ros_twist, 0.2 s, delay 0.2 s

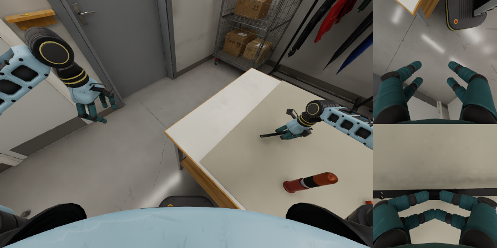R 444 -518 25, 0 -1 -100, 17 -99 1, 12, tips 19 -15 107, 19 13 107, -19 5 107, -19 -5 107. L 422 302 251, 0 1 -100, -98 18 0, 50, tips 19 33 131, 19 -33 131, -19 -33 131, -19 33 131. Base. Head 0 55. Camera 125 -1 602, 57 0 -82, 0 -100 0

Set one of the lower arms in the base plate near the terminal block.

right_twist: {linear: {x: -0.003, y: 0.000, z: 0.031}, angular: {x: 0.00, y: 0.00, z: 0.00}}
right_gripper: {position: 0.000}
right_thumb: {thumb_x: 0.000, thumb_y: 0.000, thumb_z: 0.000}
right_index: {index_x: 0.000, index_y: 0.000, index_z: 0.000}
right_middle: {middle_x: 0.000, middle_y: 0.000, middle_z: 0.000}
right_ring: {ring_x: 0.000, ring_y: 0.000, ring_z: 0.000}
left_twist: {linear: {x: 0.000, y: 0.000, z: 0.000}, angular: {x: 0.00, y: 0.00, z: 0.00}}
left_gripper: {position: 0.050}
left_thumb: {thumb_x: 0.000, thumb_y: 0.000, thumb_z: 0.000}
left_index: {index_x: 0.000, index_y: 0.000, index_z: 0.000}
left_middle: {middle_x: 0.000, middle_y: 0.000, middle_z: 0.000}
left_ring: {ring_x: 0.000, ring_y: 0.000, ring_z: 0.000}
cmd_vel: {linear: {x: 0.000, y: 0.000}, angular: {z: 0.00}}
head: {pan: 0.00, tilt: 0.00}
